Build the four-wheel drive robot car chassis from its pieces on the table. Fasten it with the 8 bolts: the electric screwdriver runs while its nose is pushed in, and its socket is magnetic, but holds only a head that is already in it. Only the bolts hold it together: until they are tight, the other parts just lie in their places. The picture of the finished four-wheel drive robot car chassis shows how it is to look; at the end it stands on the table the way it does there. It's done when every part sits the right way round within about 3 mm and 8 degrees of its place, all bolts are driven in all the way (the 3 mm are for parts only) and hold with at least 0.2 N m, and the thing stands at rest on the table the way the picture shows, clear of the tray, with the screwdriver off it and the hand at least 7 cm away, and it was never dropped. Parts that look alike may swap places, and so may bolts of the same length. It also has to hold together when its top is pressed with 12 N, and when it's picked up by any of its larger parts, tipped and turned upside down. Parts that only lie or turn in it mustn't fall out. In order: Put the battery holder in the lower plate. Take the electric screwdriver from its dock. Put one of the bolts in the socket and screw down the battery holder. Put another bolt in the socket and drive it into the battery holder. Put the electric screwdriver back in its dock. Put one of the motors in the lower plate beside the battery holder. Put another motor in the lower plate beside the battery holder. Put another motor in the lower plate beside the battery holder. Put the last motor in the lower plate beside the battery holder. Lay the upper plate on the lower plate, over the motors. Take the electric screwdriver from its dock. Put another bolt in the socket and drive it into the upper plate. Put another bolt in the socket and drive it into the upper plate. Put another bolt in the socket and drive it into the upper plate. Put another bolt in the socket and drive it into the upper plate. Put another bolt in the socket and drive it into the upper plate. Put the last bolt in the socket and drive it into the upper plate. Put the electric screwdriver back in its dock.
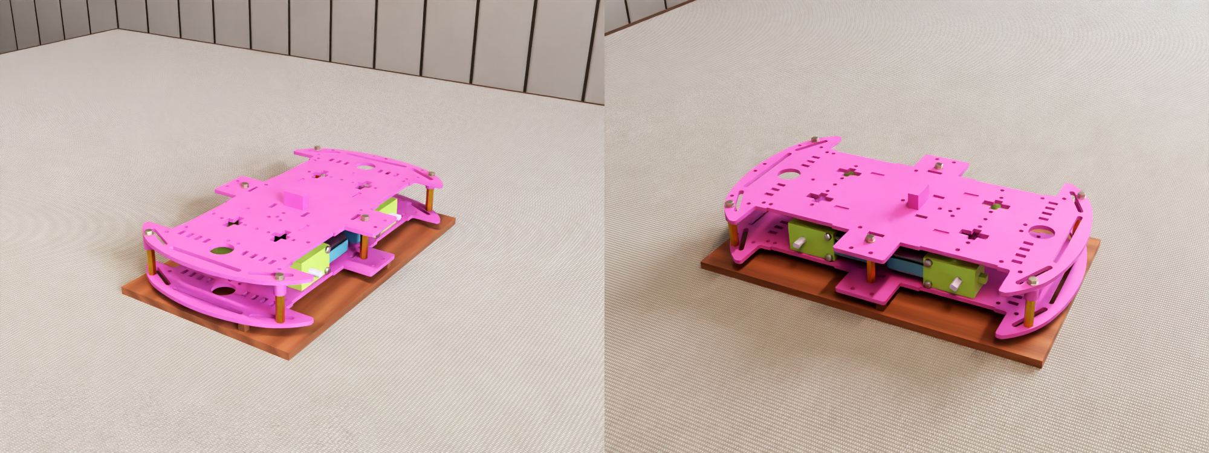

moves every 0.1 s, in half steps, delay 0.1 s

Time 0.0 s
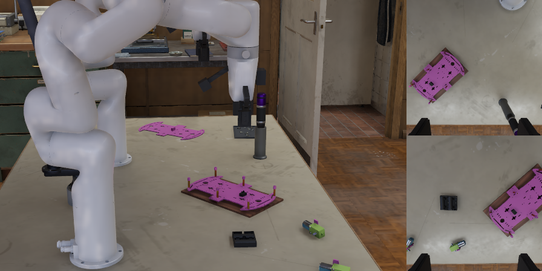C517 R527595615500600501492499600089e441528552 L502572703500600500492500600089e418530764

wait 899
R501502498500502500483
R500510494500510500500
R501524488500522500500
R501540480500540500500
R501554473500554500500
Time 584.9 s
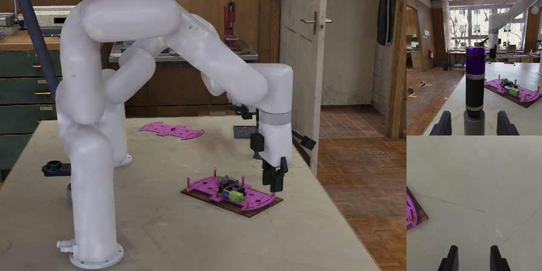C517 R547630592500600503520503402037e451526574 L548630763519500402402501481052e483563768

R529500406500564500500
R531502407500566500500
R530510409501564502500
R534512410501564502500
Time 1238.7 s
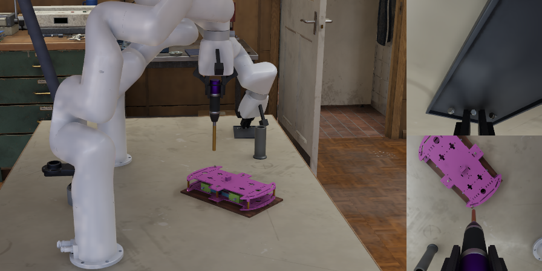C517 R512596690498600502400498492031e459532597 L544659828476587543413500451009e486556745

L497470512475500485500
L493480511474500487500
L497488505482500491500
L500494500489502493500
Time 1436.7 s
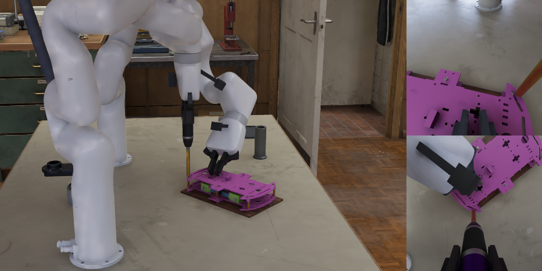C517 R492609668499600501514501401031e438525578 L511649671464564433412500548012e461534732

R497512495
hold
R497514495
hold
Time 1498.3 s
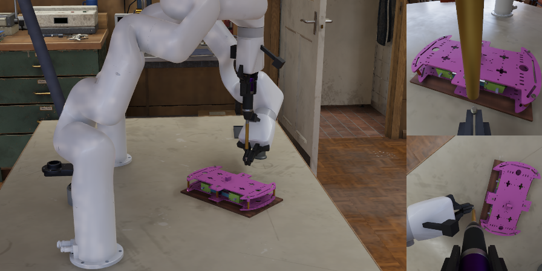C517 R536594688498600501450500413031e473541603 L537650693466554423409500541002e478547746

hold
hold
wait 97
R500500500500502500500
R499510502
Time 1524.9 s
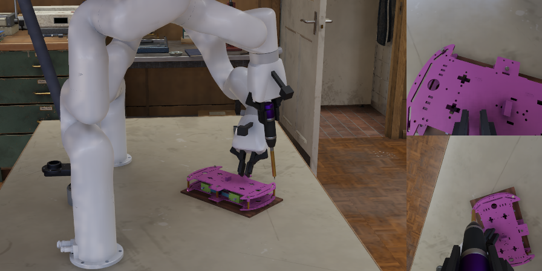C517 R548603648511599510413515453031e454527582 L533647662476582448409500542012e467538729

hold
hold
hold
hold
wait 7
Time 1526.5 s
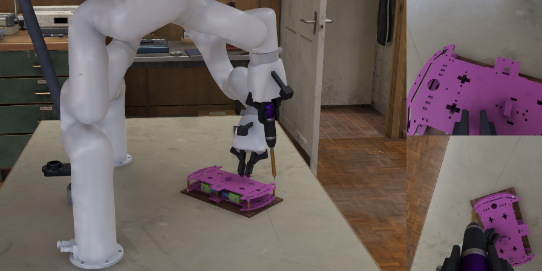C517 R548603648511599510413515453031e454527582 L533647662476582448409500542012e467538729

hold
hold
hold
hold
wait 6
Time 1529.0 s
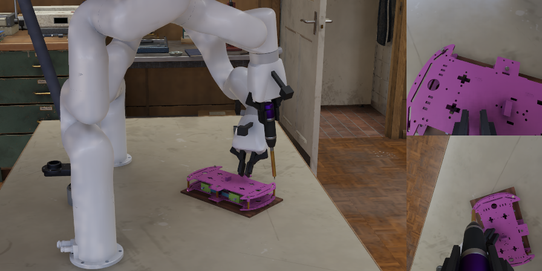C517 R548603648511599510413515453031e454527582 L533647662476582448409500542012e467538729

hold
hold
hold
hold
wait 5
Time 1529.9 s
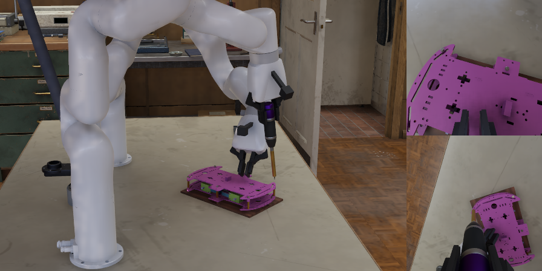C517 R548603648511599510413515453031e454527582 L533647662476582448409500542012e467538729

hold
hold
hold
hold
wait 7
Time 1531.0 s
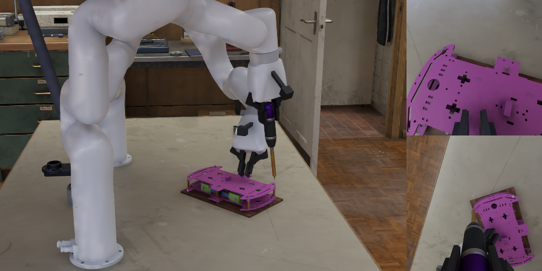C517 R548603648511599510413515453031e454527582 L533647662476582448409500542012e467538729

hold
hold
hold
hold
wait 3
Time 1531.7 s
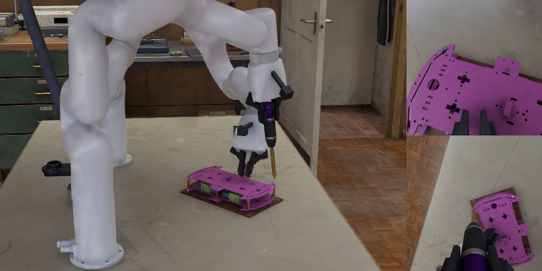C517 R548603648511599510413515453031e454527582 L533647662476582448409500542012e467538729

hold
hold
hold
hold
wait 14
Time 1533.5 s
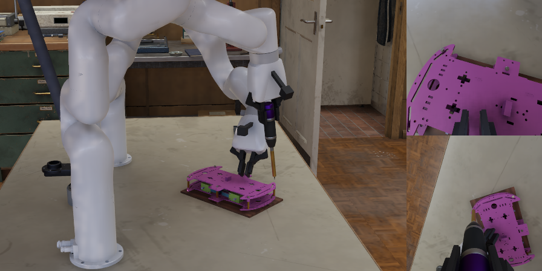C517 R548603648511599510413515453031e454527582 L533647662476582448409500542012e467538729

hold
hold
hold
hold
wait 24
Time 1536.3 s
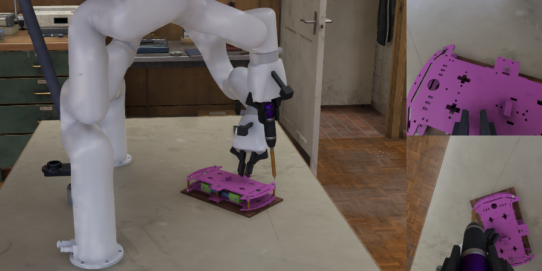C517 R548603648511599510413515453031e454527582 L533647662476582448409500542012e467538729

hold
hold
hold
hold
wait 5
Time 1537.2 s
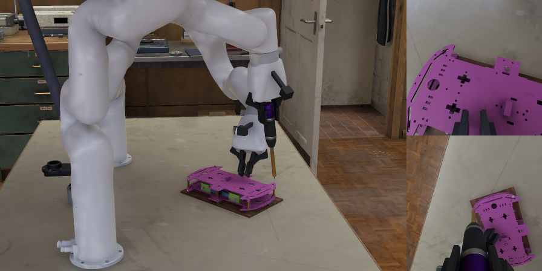C517 R548603648511599510413515453031e454527582 L533647662476582448409500542012e467538729

hold
hold
hold
hold
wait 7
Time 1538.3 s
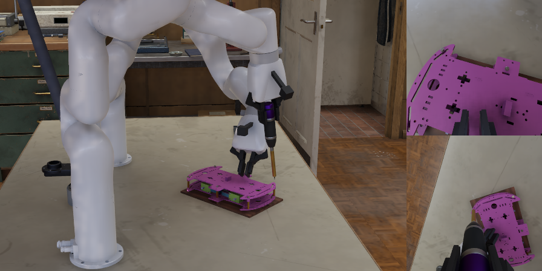C517 R548603648511599510413515453031e454527582 L533647662476582448409500542012e467538729

hold
hold
hold
hold
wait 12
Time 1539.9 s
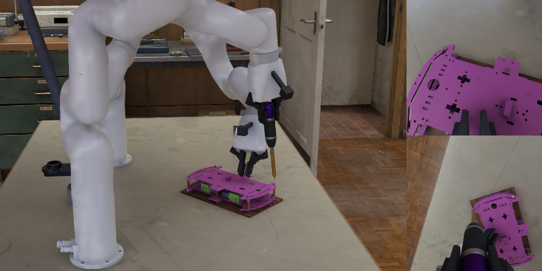C517 R548603648511599510413515453031e454527582 L533647662476582448409500542012e467538729

hold
hold
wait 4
R500504500 L500502500
R502510501 L502506501
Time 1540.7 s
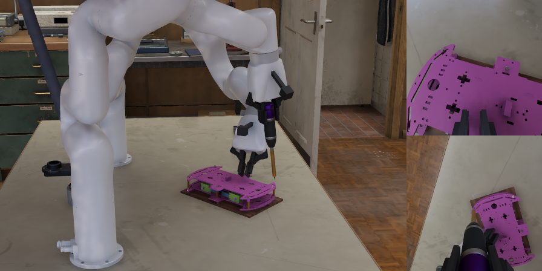C517 R548603648511599510413515453031e454527582 L533647662476582448409500542012e467538729

R502514501 L501512498
R502512501 L498514499
R502508501 L498512499
R500506500 L498508501
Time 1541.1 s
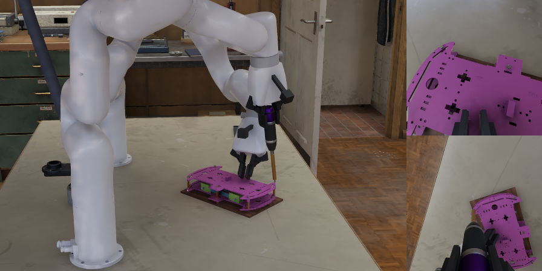C517 R548606648511599510413515453031e455527582 L533650662476582448409500542012e468539729

R500504500
R499502502
R498502499
R498500499
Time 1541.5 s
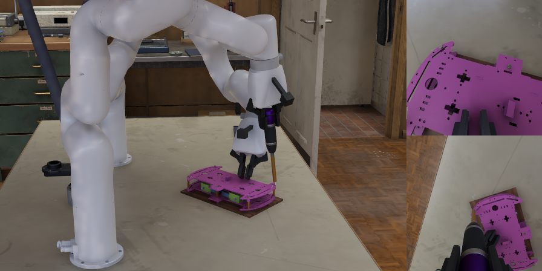C517 R548607648511599510413515454031e455527582 L533650662476582448409500542012e468539729

R498500499
R498500499
hold
R498498499
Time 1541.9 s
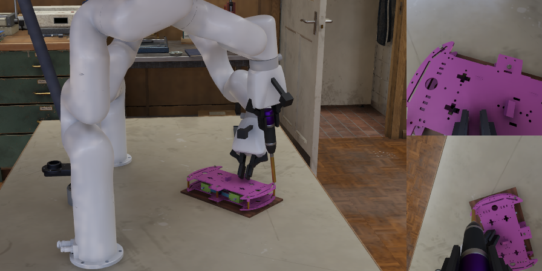C517 R547607648511599510413515453031e455527582 L533650662476582448409500542012e468539729

R499496498
hold
hold
R498500499
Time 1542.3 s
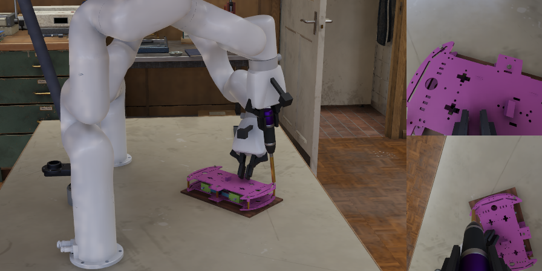C517 R547607648511599510413515454031e454527582 L533650662476582448409500542012e468539729

hold
hold
hold
R500500500
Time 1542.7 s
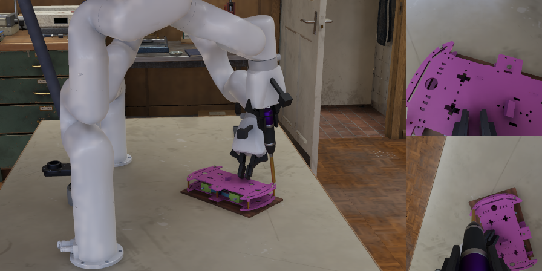C517 R547607648512599510413515454031e454527582 L533650662476582448409500542012e468539729

hold
R500500500
R500500500
hold
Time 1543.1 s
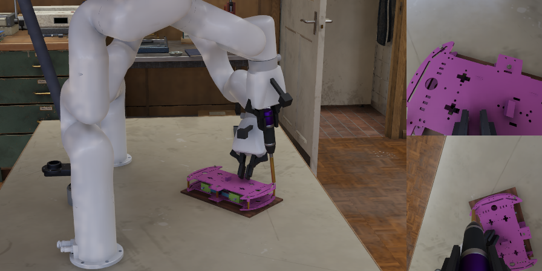C517 R547607648512599510413515454031e454527582 L533650662476582448409500542012e468539729

hold
hold
hold
hold
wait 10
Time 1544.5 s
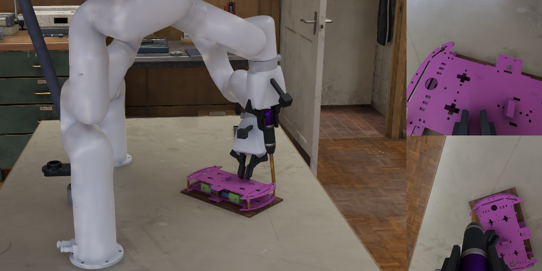C517 R547607648512599510413515454031e454527582 L533650662476582448409500542012e468539729

hold
hold
hold
hold
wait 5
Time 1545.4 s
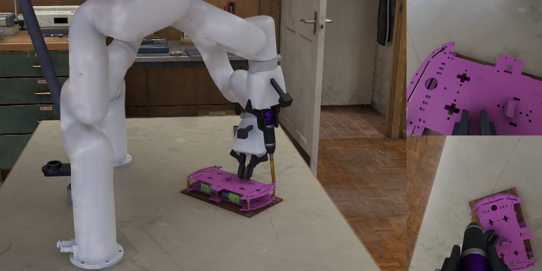C517 R547607648512599510413515454031e454527582 L533650662476582448409500542012e468539729

hold
hold
hold
hold
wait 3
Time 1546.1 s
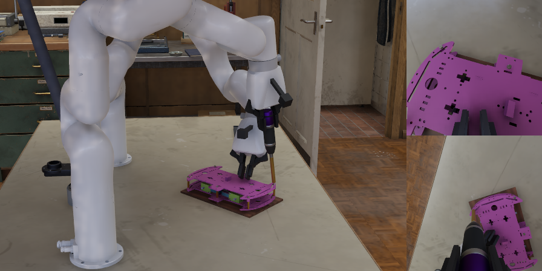C517 R547607648512599510413515454031e454527582 L533650662476582448409500542012e468539729

hold
hold
hold
hold
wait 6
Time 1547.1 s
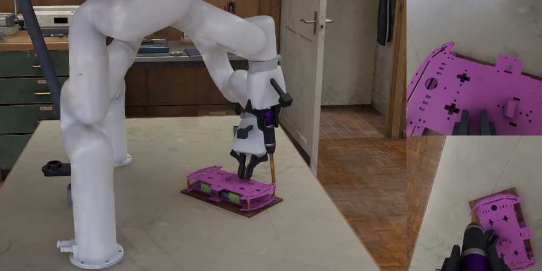C517 R547607648512599510413515454031e454527582 L533650662476582448409500542012e468539729

hold
R502498501499500502500
R505498503497500505500
R511498507494500509500
R515498512493500511500
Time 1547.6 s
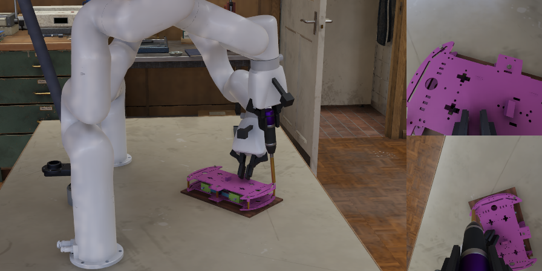C517 R549607649508599507412510453031e457528583 L533650662476582448409500542012e468539729

R519498513493500513500
R520498511493500513500
R518498511493500511500
R513500507496500507500
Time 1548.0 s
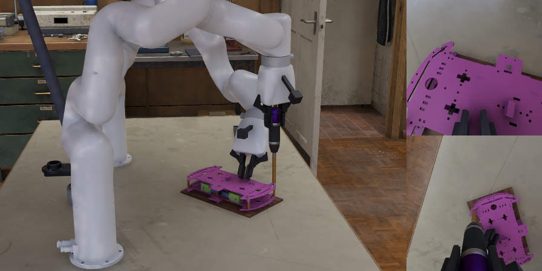C517 R553607652499600502412500453031e467532588 L533650662476582448409500542012e468539729

R507500504497500505500
R503498503
L498510501
hold
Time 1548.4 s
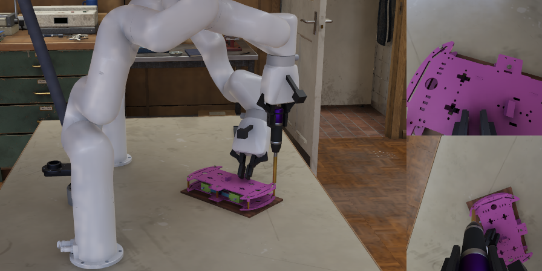C517 R554607653498600501412499453031e469533589 L533650662476582448409500542012e468539729

hold
hold
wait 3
R500498500
hold
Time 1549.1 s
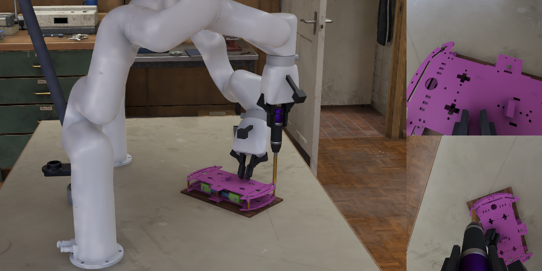C517 R554607652498600501412499453031e469533589 L533650662476582448409500542012e468539729

hold
hold
hold
hold
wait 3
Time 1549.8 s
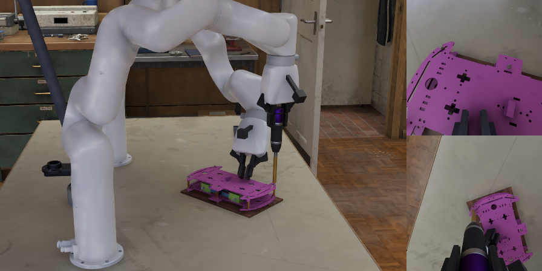C517 R554607653498600501412499453031e469533589 L533650662476582448409500542012e468539729

hold
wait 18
R500500500
R499504498
R499508498
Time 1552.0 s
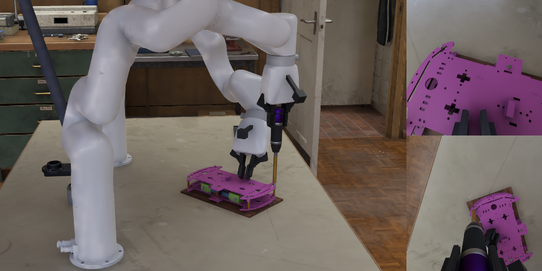C517 R554607653498600501412499453031e469533589 L533650662476582448409500542012e468539729

R499508498
R497508497
R497512497
R497512497
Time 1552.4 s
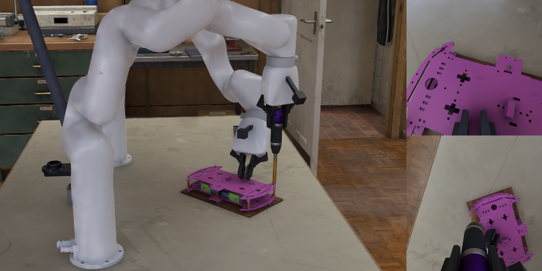C517 R553608652498600502412499453031e469533589 L533650662476582448409500542012e468539729

R497514497
hold
R495514497
R497514497
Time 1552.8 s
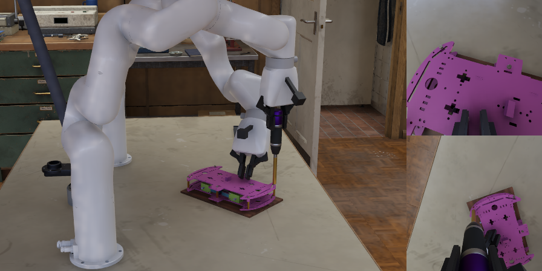C517 R553609652499600502412500453031e468533588 L533650662476582448409500542012e468539729

hold
R497516497
hold
hold
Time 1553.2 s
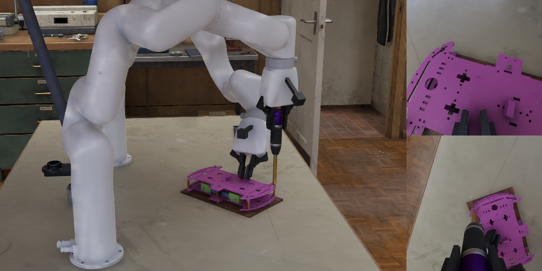C517 R553609652499600502412500453031e468533588 L533650662476582448409500542012e468539729

R497516497
hold
hold
hold
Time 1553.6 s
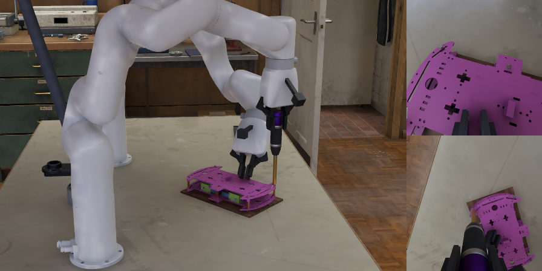C517 R553609652499600502412500453031e469533589 L533650662476582448409500542012e468539729

R497516497
hold
hold
R497516497
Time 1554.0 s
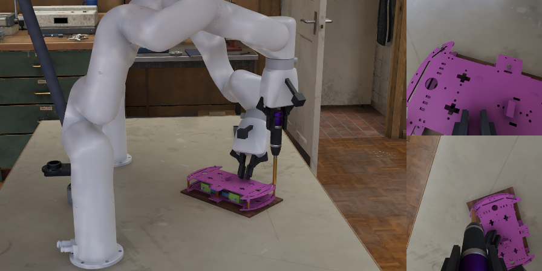C517 R553609652499600502412500453031e469533589 L533650662476582448409500542012e468539729

hold
hold
R497516497
hold
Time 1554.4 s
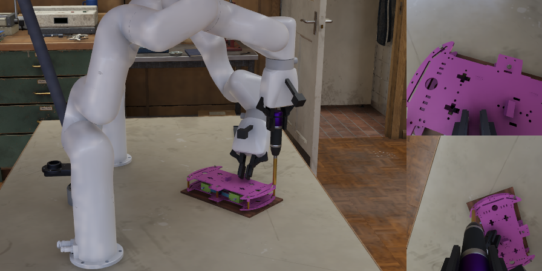C517 R553610652499600502412500453031e469533589 L533650662476582448409500542012e468539729

hold
R497516497
hold
R497518497
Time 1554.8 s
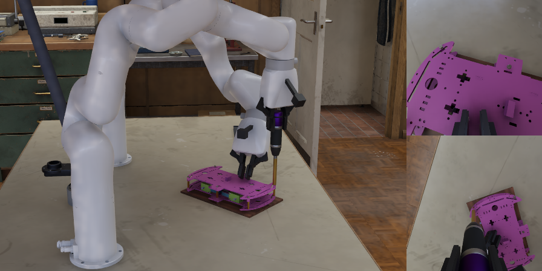C517 R553610652499600502412500453031e469533589 L533650662476582448409500542012e468539729

hold
hold
hold
hold
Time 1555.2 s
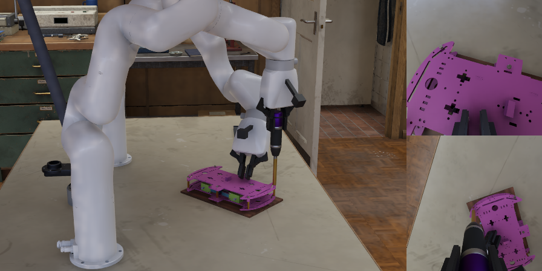C517 R553610652499600502412500453031e469533589 L533650662476582448409500542012e468539729

hold
hold
hold
hold
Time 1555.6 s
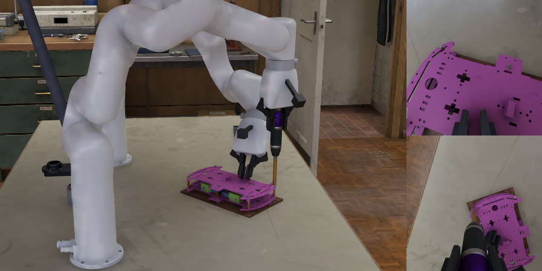C517 R553610652499600502412500452031e469533589 L533650662476582448409500542012e468539729

R497516495
hold
hold
hold
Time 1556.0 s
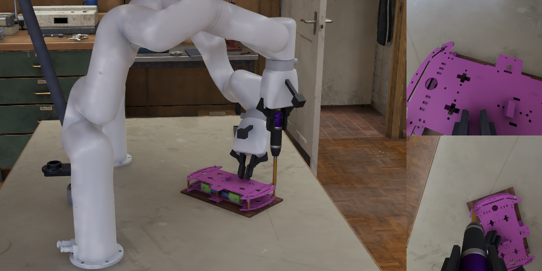C517 R553610652499600502412500453031e469533589 L533650662476582448409500542012e468539729

hold
hold
Re496500509
hold
R495516497
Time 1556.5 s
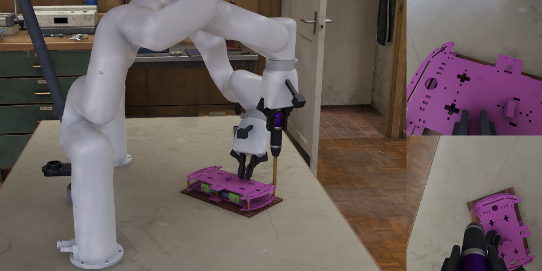C517 R553610652499600502412500453031e468533590 L533650662476582448409500542012e468539729

hold
hold
hold
hold
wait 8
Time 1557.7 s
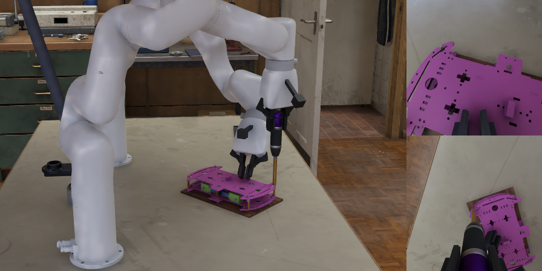C517 R553610652499600502412500453031e468533590 L533650662476582448409500542012e468539729

hold
hold
hold
hold
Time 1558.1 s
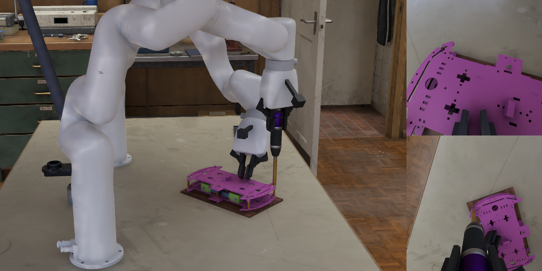C517 R553610652499600502412500453031e468533590 L533650662476582448409500542012e468539729

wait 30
R497512497
R499506498
R499500498
R499494498
